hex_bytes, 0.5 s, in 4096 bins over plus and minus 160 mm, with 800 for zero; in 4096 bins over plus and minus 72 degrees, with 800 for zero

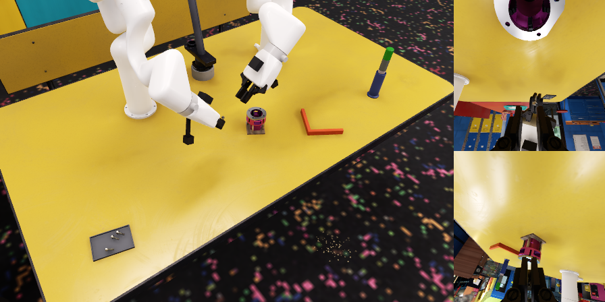R -26 778 865, 56 76 33, -70 22 69, 4. L 64 727 949, -58 72 -40, 57 1 -82, 19. Camera 1674, 0 73 69, 100 -1 0

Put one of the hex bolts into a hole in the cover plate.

5598339B27C377A989FFF800800800800800800C9A
